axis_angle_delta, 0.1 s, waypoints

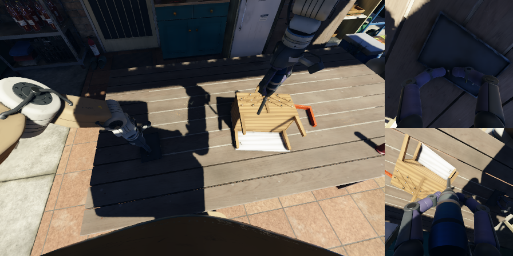R 478 -242 344, 1 1 -100, -50 87 0, 23, tips 0 -21 145, 0 19 146. L 463 231 3, 18 -6 -98, -65 -76 -7, 11, tips 0 14 130, 0 -13 131. Base. Head 0 55. Camera 91 0 690, 57 0 -82, 0 -100 0

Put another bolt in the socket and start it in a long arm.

right position: 0.0 -0.1 0.1; gripper: 0.8; thumb: 0.0 2.0 -0.8; index: 0.0 -3.1 -1.6
left position: 0.0 0.0 0.0; rotation: 0.46 0.88 -0.09 0.3; gripper: 0.0; thumb: 0.0 -0.5 0.0; index: 0.0 0.6 -0.1
base: 0.0 0.1 0.0
head: -0.3 -0.6
